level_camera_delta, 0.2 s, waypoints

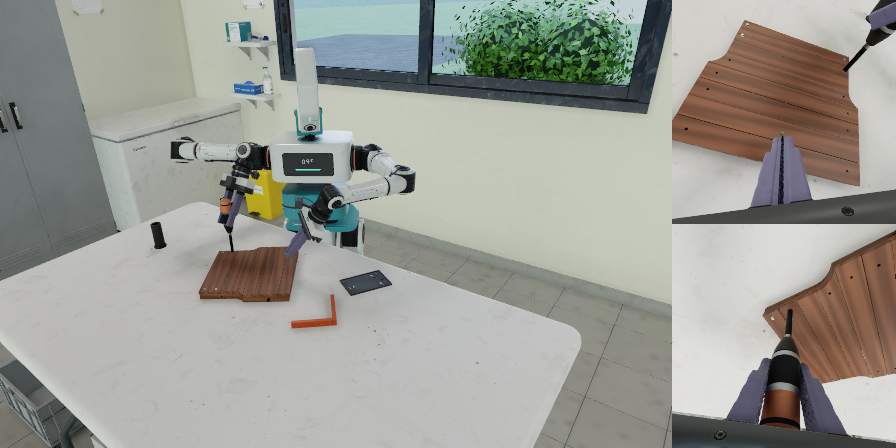R -423 716 1531, -33 84 -43, 79 0 -62, 36. L -193 789 1418, -60 80 8, -29 -31 91, 2. Base. Camera 875, -2 44 90, 100 4 0

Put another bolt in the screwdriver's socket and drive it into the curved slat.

R500504500500500500464 L472500510486519513498 B500500500
